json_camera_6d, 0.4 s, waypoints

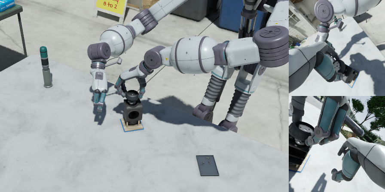R -204 47 1583, -11 90 43, 7 44 -90, 39, tips 22 17 145, 22 99 147, 8 55 93. L -57 -11 1572, -1 80 60, 96 17 -22, 54, tips 21 -19 153, 34 -94 155, 9 -93 154. Base. Camera 1112, 5 -80 -60
{"right": {"position": [-0.204, 0.047, 1.583], "rotation": [0.991, 0.072, 0.111, 0.069, 0.436, -0.897], "gripper": 0.039, "thumb": [0.022, 0.017, 0.145], "index": [0.022, 0.099, 0.147], "middle": [0.008, 0.055, 0.093]}, "left": {"position": [-0.057, -0.011, 1.572], "rotation": [0.275, -0.571, 0.774, 0.961, 0.170, -0.217], "gripper": 0.054, "thumb": [0.021, -0.019, 0.153], "index": [0.034, -0.094, 0.155], "middle": [0.009, -0.093, 0.154]}, "base": [0.000, 0.000, 0.000]}

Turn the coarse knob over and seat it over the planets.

{"right": {"position": [-0.204, 0.047, 1.583], "rotation": [0.991, 0.072, 0.111, 0.069, 0.436, -0.897], "gripper": 0.039, "thumb": [0.022, 0.018, 0.145], "index": [0.022, 0.099, 0.146], "middle": [0.008, 0.055, 0.093]}, "left": {"position": [-0.059, -0.005, 1.575], "rotation": [0.296, -0.645, 0.705, 0.955, 0.172, -0.243], "gripper": 0.039, "thumb": [0.022, -0.029, 0.153], "index": [0.033, -0.090, 0.154], "middle": [0.009, -0.089, 0.153]}, "base": [0.000, 0.000, 0.000]}
